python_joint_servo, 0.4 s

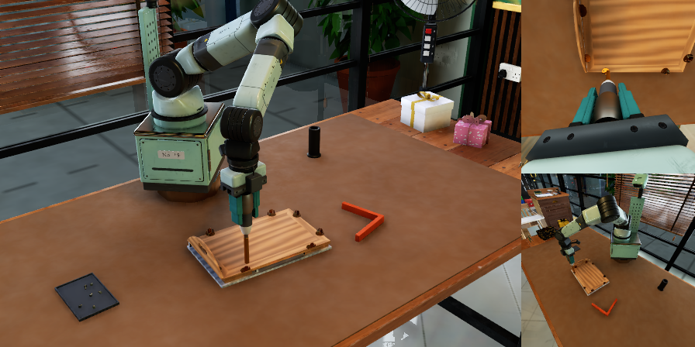R joints 16 58 -61 105 -118 -58 116, 258 -432 174, 0 1 -100, 65 76 0, 37. Camera 485 -1601 875, -14 88 -45, 99 15 -2
arm.servo_j([0.283, 1.018, -1.065, 1.838, -2.065, -1.008, 2.024])
arm.gripper.move(0.037)

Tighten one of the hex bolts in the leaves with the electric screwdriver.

arm.servo_j([0.290, 1.020, -1.065, 1.832, -2.066, -1.010, 2.022])
arm.gripper.move(0.000)
